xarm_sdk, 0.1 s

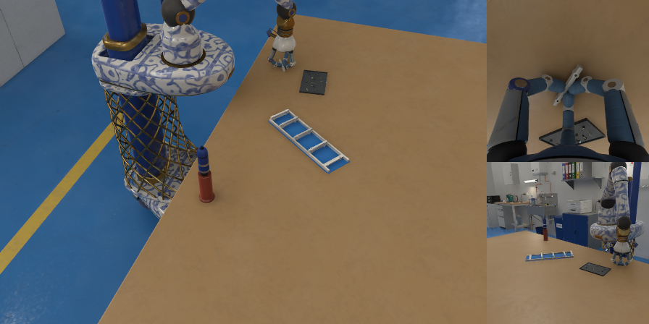R 357 290 -2, 0 0 -100, 87 49 0, 5, tips 0 -13 131, 8 5 130, -7 5 130. Base. Camera 741 -1283 1056, -24 67 -71, 94 33 -1
arm.set_servo_cartesian([357.4, 289.8, -2.1, -179.9, 0.1, 119.3])
arm.set_gripper_position(27)
arm.move_thumb(0.0, -12.6, 131.1)
arm.move_index(7.5, 5.2, 130.2)
arm.move_middle(-7.3, 5.3, 130.0)
base.move(0.0, 0.0, 0.0)

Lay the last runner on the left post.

arm.set_servo_cartesian([357.7, 290.0, -2.6, -180.0, 0.1, 119.3])
arm.set_gripper_position(1)
arm.move_thumb(0.0, -7.5, 129.1)
arm.move_index(4.5, 1.2, 128.4)
arm.move_middle(-4.3, 1.3, 128.1)
base.move(0.1, 0.2, 0.0)
